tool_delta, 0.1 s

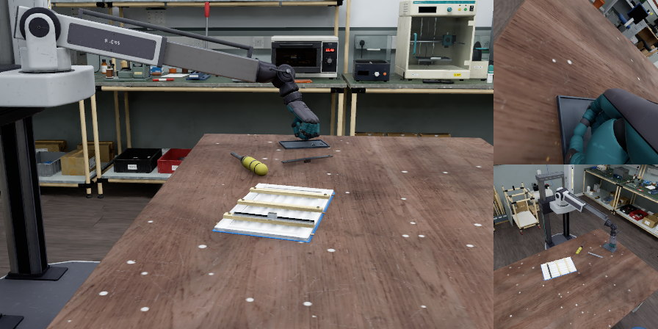R 191 400 1781, -16 99 -3, 84 12 -54, 0, tips 18 43 103, 20 54 102, 7 33 70, -8 29 64, -17 31 56. Base. Camera 1165, 0 26 97, 100 0 0

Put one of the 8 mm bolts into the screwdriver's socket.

R498499491500500500500t500503498i500498499m500500501r500501500l500500502 B500500500
